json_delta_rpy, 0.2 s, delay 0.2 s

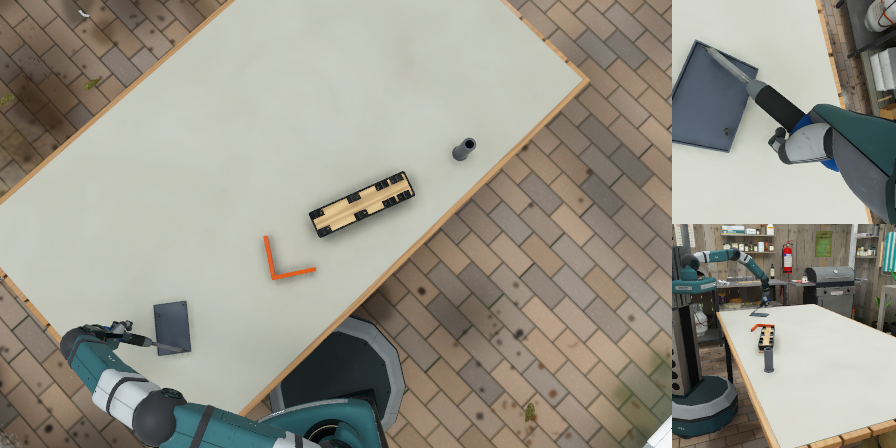R 441 517 48, 57 -22 -79, -66 44 -60, 0, tips 36 63 103, 20 35 71, 6 36 69. Base. Camera 432 -86 1386, 11 -3 -99, -22 -98 1

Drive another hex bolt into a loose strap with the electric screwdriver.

{"arm": {"position": {"x": -1.9, "y": -2.0, "z": -2.3}, "rotation": {"roll": -0.6, "pitch": 0.3, "yaw": 0.7}}}
